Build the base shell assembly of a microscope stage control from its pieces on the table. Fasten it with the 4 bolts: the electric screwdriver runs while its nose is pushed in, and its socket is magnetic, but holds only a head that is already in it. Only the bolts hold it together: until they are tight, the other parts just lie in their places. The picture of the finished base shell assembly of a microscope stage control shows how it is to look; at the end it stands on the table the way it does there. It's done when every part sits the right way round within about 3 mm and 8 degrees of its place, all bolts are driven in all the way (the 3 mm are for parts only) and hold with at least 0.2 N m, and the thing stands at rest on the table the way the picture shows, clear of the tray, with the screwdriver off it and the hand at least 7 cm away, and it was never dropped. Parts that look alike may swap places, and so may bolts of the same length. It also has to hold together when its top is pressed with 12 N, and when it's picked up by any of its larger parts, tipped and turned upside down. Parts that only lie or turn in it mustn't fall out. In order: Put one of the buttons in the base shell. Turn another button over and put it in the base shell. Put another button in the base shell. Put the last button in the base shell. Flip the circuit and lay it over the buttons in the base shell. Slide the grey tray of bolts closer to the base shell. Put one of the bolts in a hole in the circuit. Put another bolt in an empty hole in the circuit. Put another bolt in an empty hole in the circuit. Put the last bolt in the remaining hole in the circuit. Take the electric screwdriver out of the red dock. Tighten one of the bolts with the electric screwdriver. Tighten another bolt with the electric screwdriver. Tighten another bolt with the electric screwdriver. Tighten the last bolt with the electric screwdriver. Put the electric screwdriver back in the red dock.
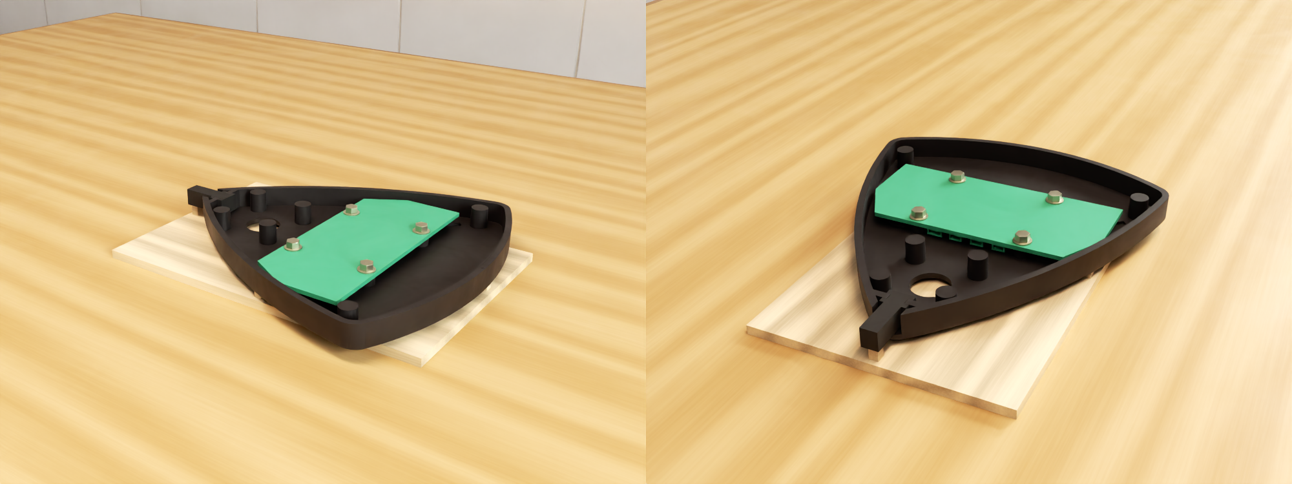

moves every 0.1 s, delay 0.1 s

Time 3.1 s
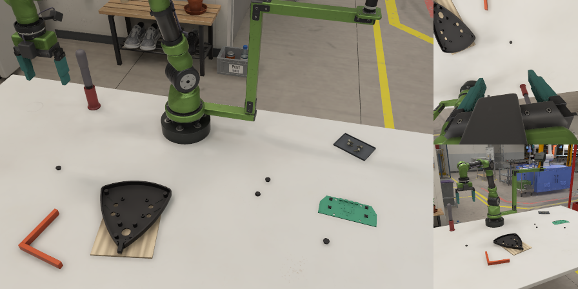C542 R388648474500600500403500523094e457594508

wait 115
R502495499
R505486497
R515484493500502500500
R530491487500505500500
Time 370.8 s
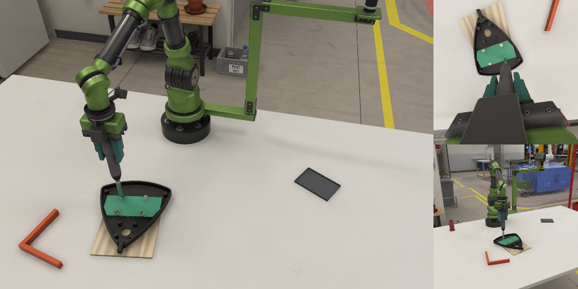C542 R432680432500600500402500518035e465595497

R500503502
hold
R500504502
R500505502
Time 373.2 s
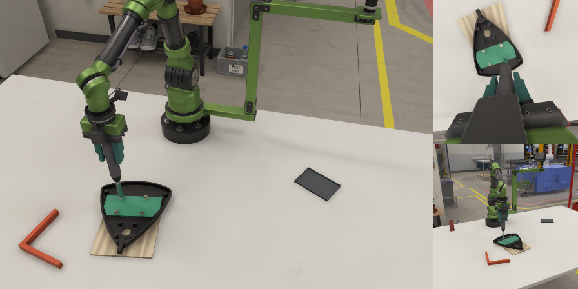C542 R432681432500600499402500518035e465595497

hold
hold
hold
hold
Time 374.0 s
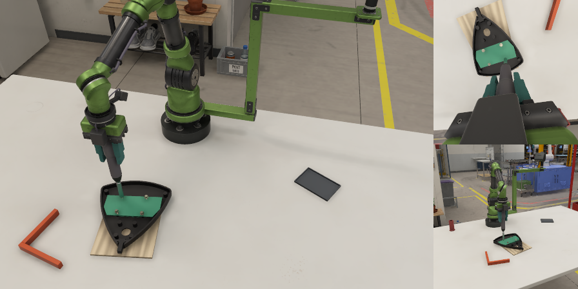C542 R433682432500600501402500518035e465595496

hold
hold
hold
hold
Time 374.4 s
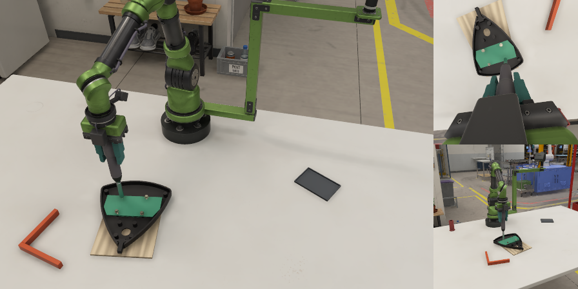C542 R433682432500600501402500518035e465595496

hold
hold
hold
hold
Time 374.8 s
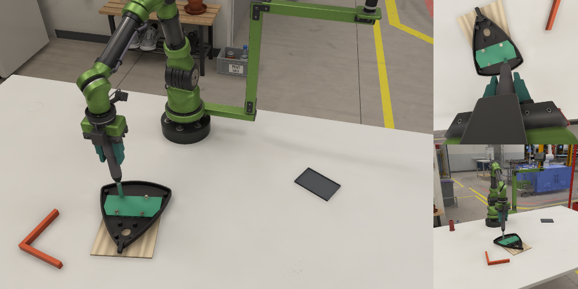C542 R433682432500600501402500518035e465595496

hold
hold
hold
hold
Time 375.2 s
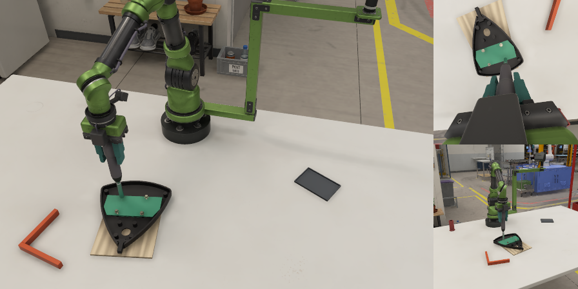C542 R433682432500600501402500518035e465595496

hold
hold
hold
hold
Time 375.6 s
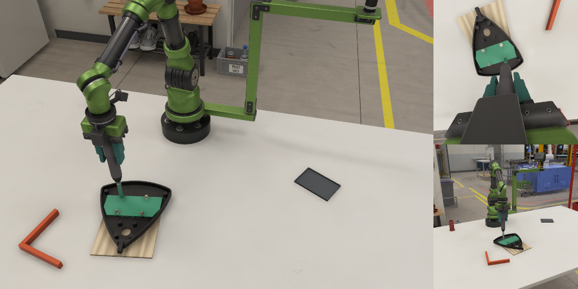C542 R433682432500600501402500518035e465595496

hold
hold
hold
hold
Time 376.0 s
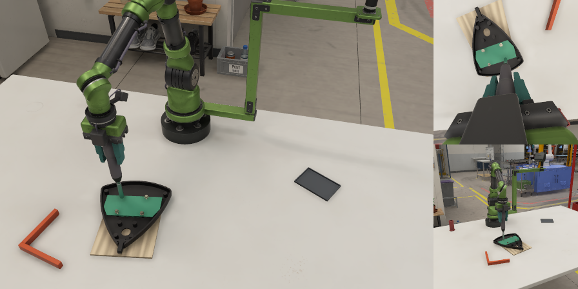C542 R433682432500600501402500518035e465595496

hold
hold
hold
hold
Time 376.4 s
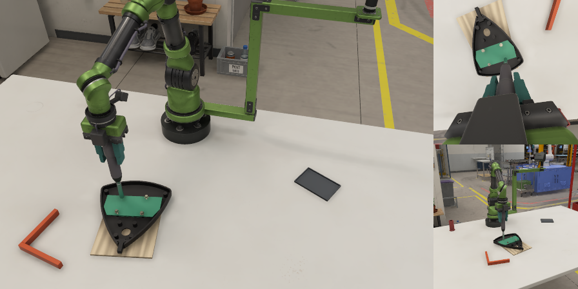C542 R433682432500600501402500518035e465595496

hold
hold
hold
hold
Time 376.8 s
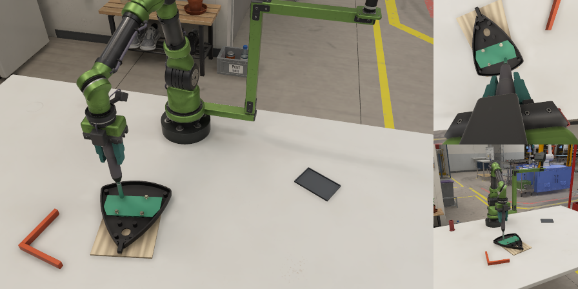C542 R433682432500600501402500518035e465595496

R500501501
R500498501
R500497501
R500496500
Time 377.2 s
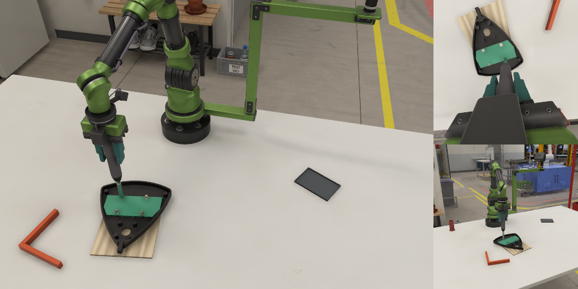C542 R433681432500600501402500518035e465595497

R500495500
hold
R500497500
R500497500
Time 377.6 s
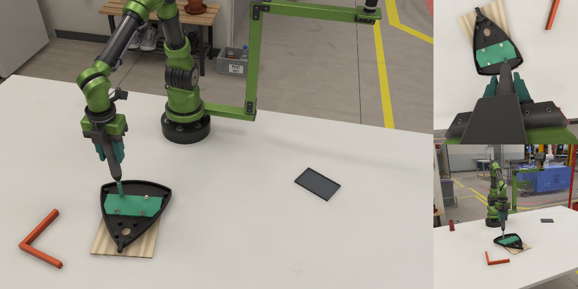C542 R433681432500600501402500518035e465595497

hold
hold
hold
hold
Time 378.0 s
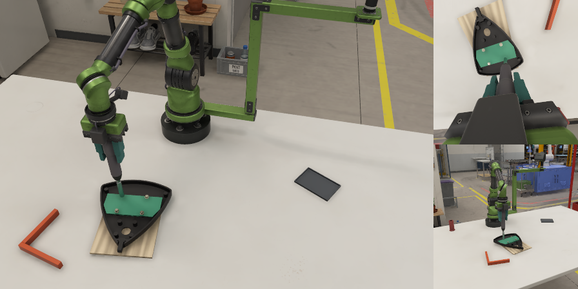C542 R433680432500600501402500518035e465595497

hold
hold
hold
hold
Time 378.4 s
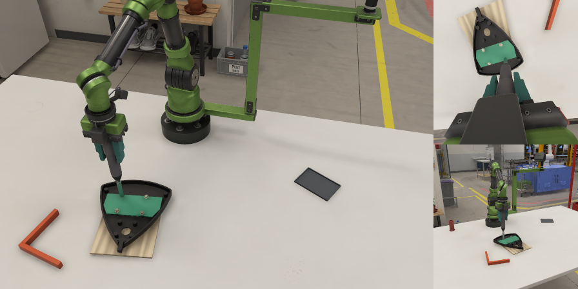C542 R433680432500600501402500518035e465595497

hold
hold
hold
hold
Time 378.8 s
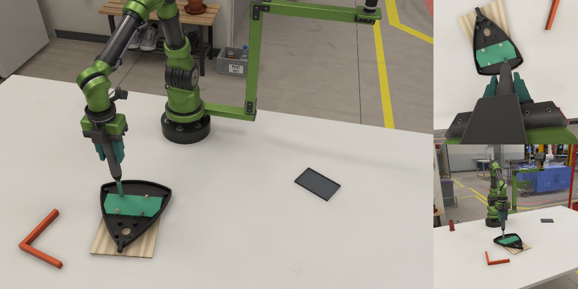C542 R433680432500600501402500518035e465595497

hold
hold
hold
hold
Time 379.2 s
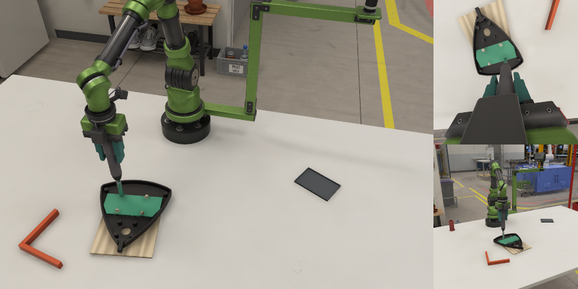C542 R433680432500600501402500518035e465595497

hold
hold
hold
hold
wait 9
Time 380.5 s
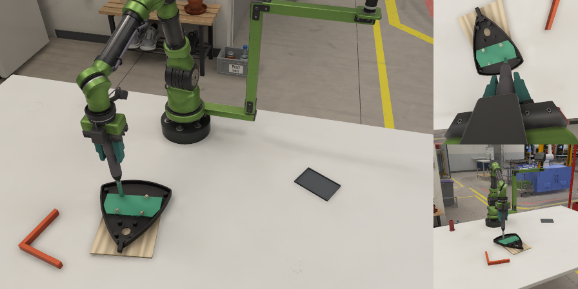C542 R433680432500600501402500518035e465595497

hold
hold
hold
hold
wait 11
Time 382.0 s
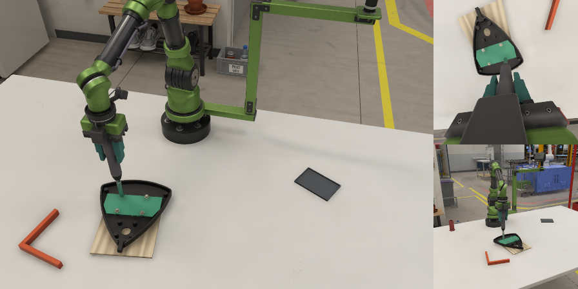C542 R433680432500600501402500518035e465595497

hold
hold
hold
hold
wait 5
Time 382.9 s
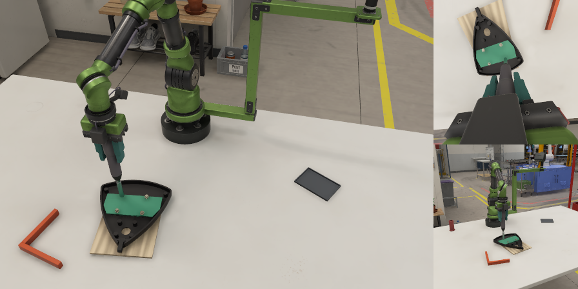C542 R433680432500600501402500518035e465595497

hold
R500499500
R500500500
R500501500
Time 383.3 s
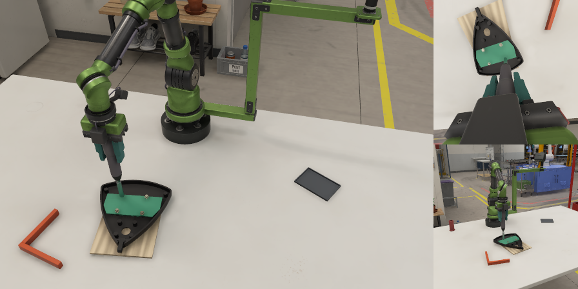C542 R433681432500600501402500518035e465595497

hold
R500500500
R500501500
R500501500
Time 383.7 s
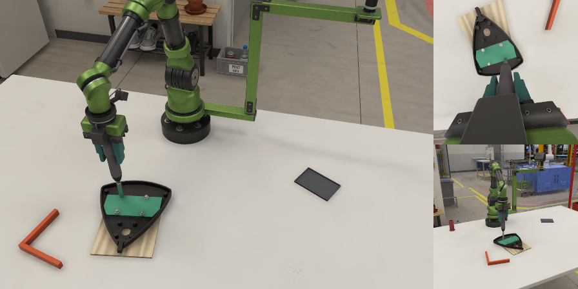C542 R433681432500600501402500518035e465595496

R500502500
R500503500
R500503501
R500503501
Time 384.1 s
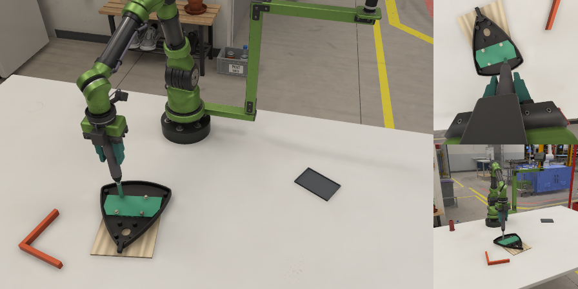C542 R433682432500600501402500518035e465595496

hold
hold
hold
hold
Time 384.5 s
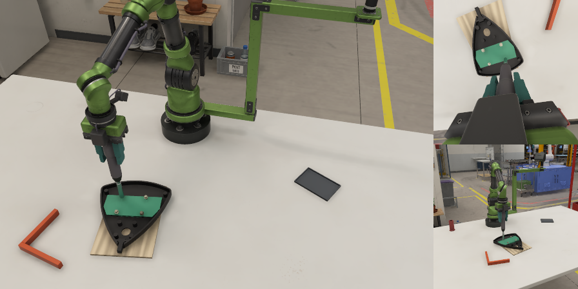C542 R433682432500600501402500518035e465595496

hold
hold
hold
hold
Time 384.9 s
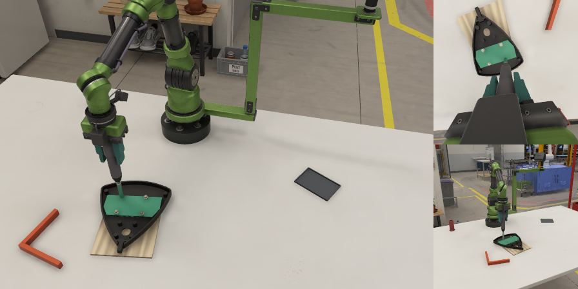C542 R433682432500600501402500518035e465595496

hold
hold
hold
hold
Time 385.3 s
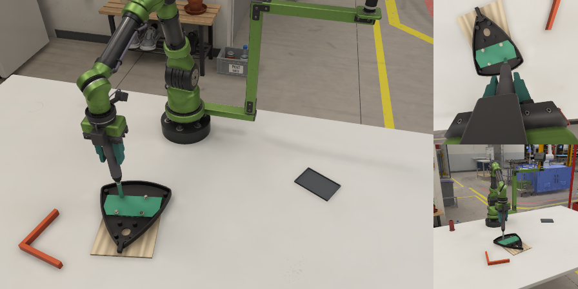C542 R433682432500600501402500518035e465595496

R500503500
R500505500
R500507500
R500508501
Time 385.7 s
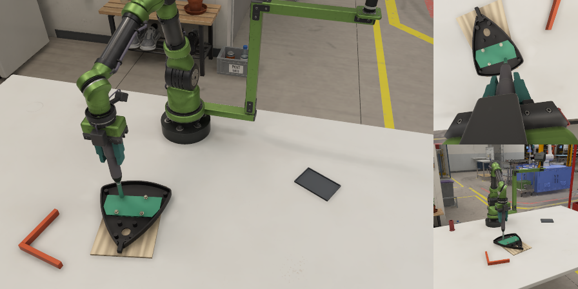C542 R433682432500600501402500518035e465595496

R500508501
R500509501
hold
R500510501
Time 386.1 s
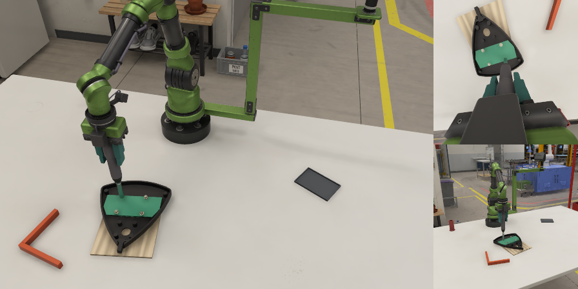C542 R433683432500600501402500518035e465595496

hold
hold
hold
R501510501
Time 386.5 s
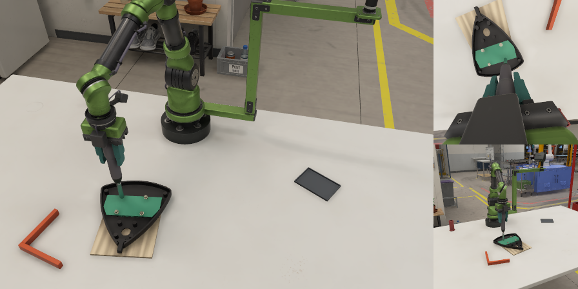C542 R432683432500600501402500518035e465596496

hold
hold
hold
R500510501
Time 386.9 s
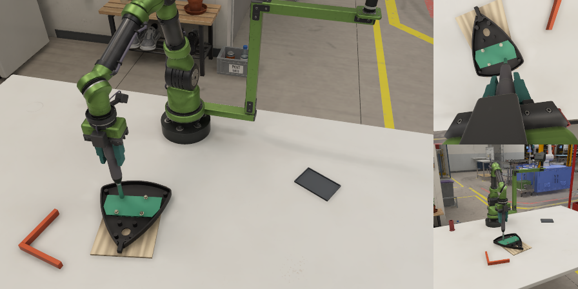C542 R433683432500600501402500518035e465595496

hold
hold
hold
hold
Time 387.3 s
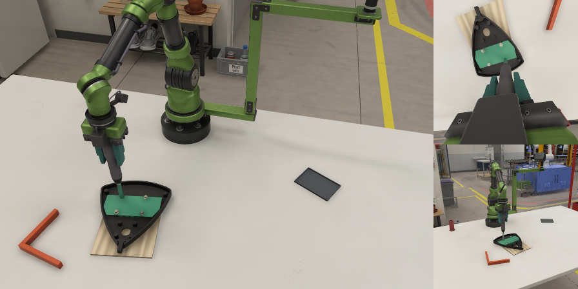C542 R433683432500600501402500517035e465596496

hold
hold
hold
hold
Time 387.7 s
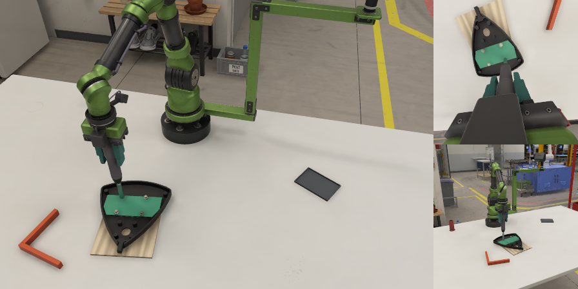C542 R432683432500600501402500518035e465596496

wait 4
R500511501
hold
R500510501
hold
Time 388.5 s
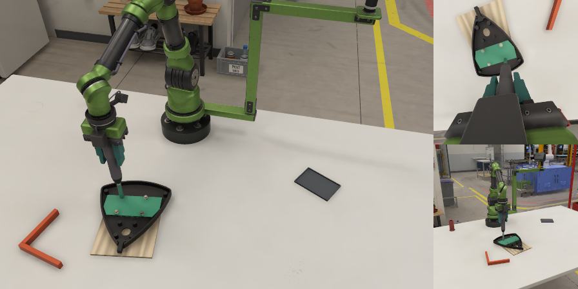C542 R432683432500600501402500518035e465596496

hold
R501510501500496500500
R501510501500493500500
R501510501500495500500
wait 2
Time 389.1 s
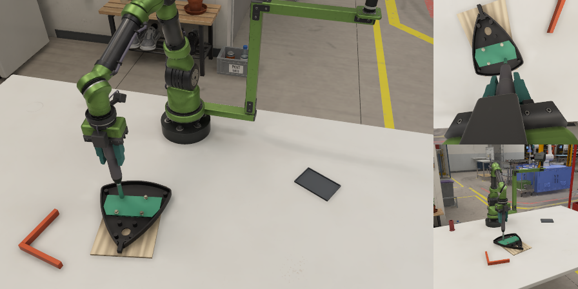C542 R433683432500600501401500511035e464596496

hold
hold
hold
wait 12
R500492501
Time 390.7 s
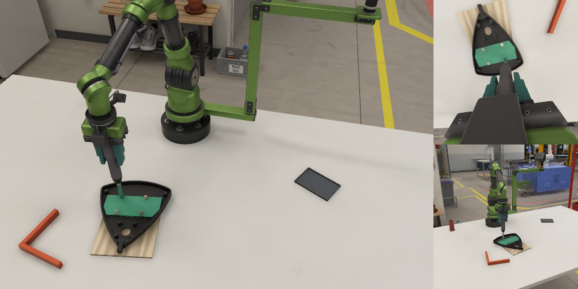C542 R433683432500600501401500511035e464596496

R500464500
R500458499
R501477499
hold
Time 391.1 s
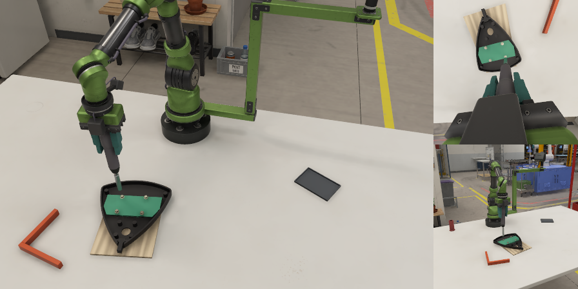C542 R433672432500600501401500511035e466595499

hold
hold
hold
hold
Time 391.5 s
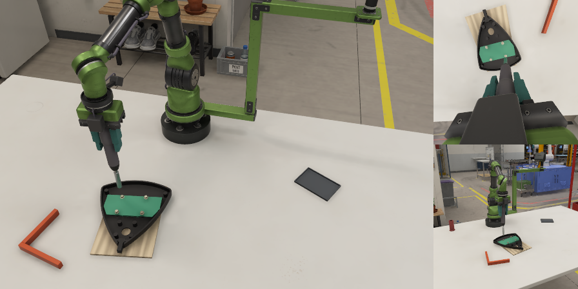C542 R433671432500600501401500511035e466595499

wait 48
R499501492
R498503481
R498505474
R498507473
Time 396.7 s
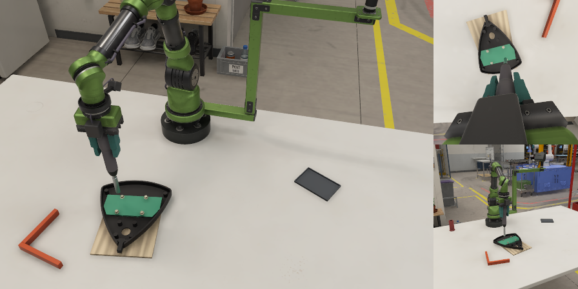C542 R432672428500600501401500511035e465596495

R499510479
R499512487
R500510493
R500507498
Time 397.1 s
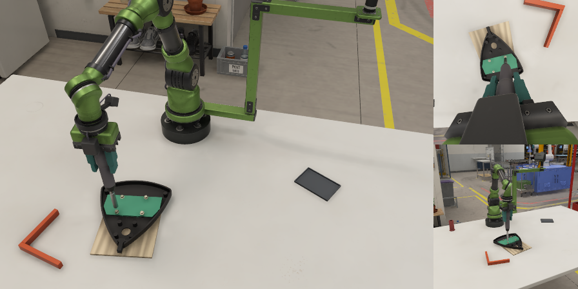C542 R432677418500600501401500511035e462599487

R500505500
R500504500
R500503500
R500503501
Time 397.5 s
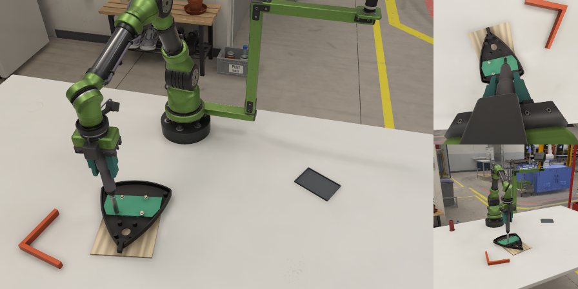C542 R432680418500600501401500511035e462599486

R500503501
R500505501
R500506500
R500506501
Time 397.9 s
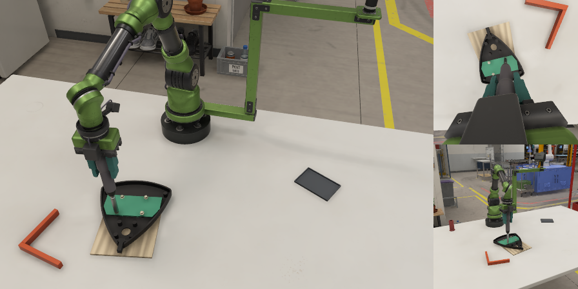C542 R432680418500600501401500511035e462599486

R500506501
R500506501
R500505500
hold
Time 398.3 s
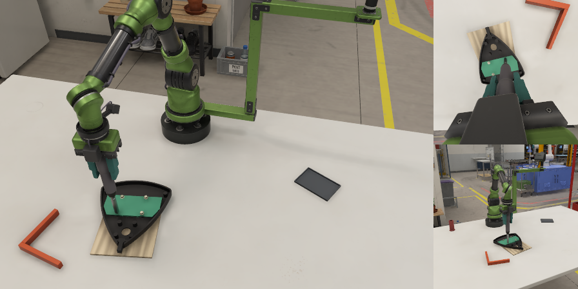C542 R432681418500600501401500511035e461600485

hold
hold
hold
hold
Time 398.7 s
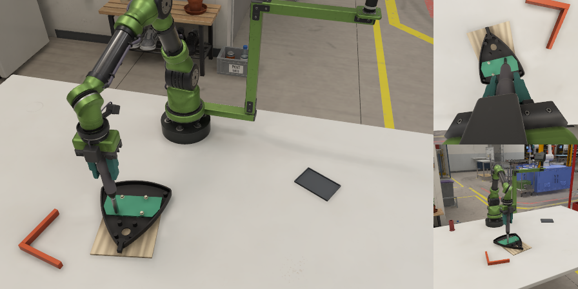C542 R432682418500600501401500511035e461600485

R500505501
R500508501
R499509501
R499510501
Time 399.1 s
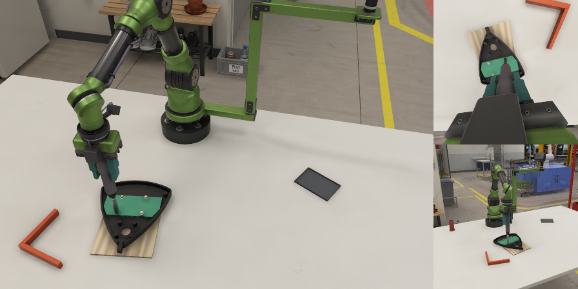C542 R432682418500600501401500511035e461600485

R500511501
R500512501
hold
hold
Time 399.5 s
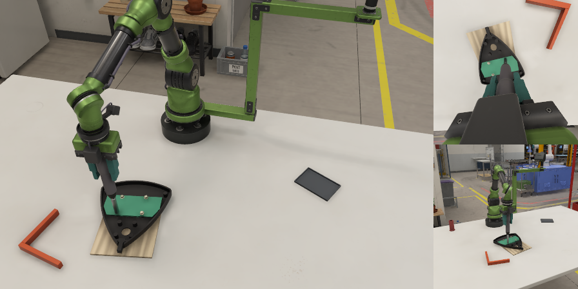C542 R432682418500600501401500511035e461600485

hold
R500512501
hold
R500512501
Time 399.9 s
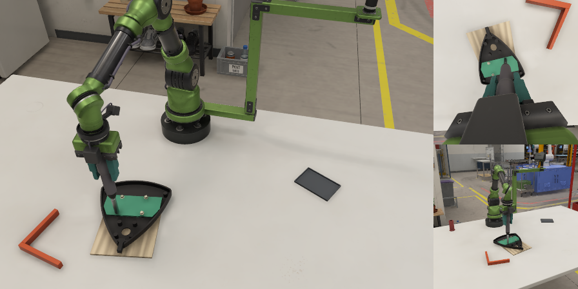C542 R432683418500600501401500511035e461600485

hold
R500512501
hold
hold
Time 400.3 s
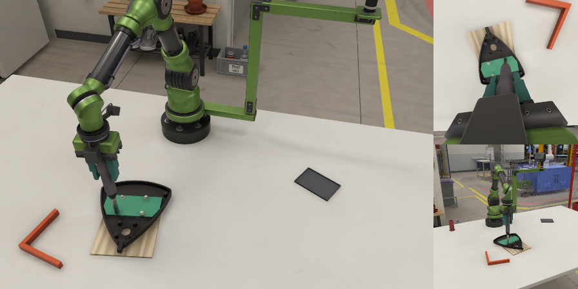C542 R432683418500600501401500511035e461600485

R500512501
hold
R500512501
hold
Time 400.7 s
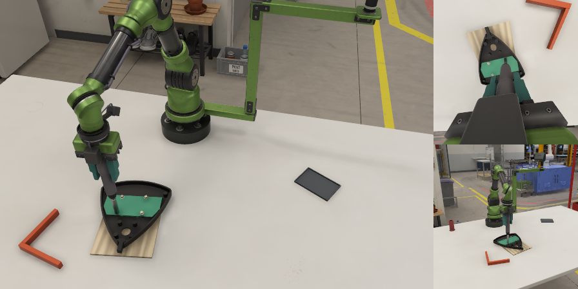C542 R432683418500600501401500511035e461600485

R500512501
hold
R500512501
hold
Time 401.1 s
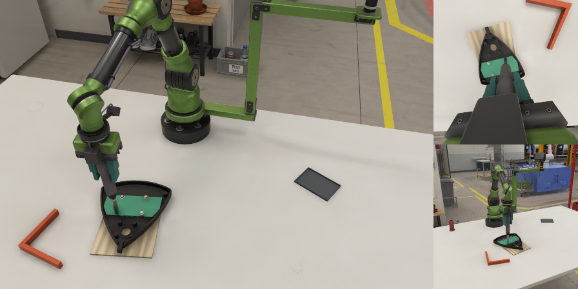C542 R432683418500600501401500511035e461600485

R500512501
hold
hold
hold
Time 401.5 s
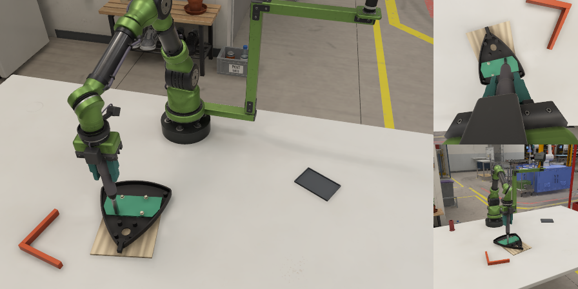C542 R432683418500600501401500511035e461600485

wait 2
R500513501
hold
R500513501500497501500
R500513501500493501500
R499512501500494500500
R499512501500497500500
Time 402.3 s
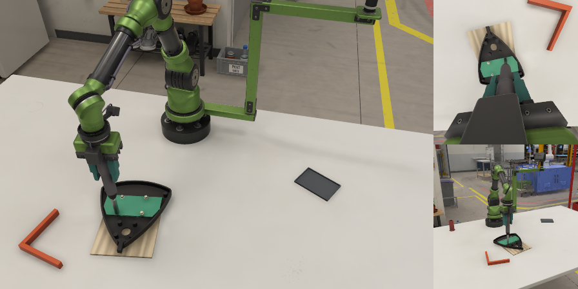C542 R432683418500600501400500506035e461600485

hold
hold
hold
hold
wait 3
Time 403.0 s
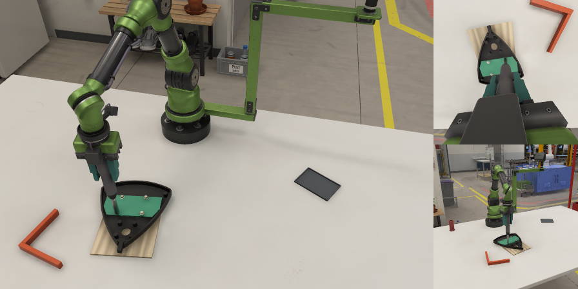C542 R432683418500600501400500504035e461600485

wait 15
R500498501
R502470500
R503455500
R501470499
hold
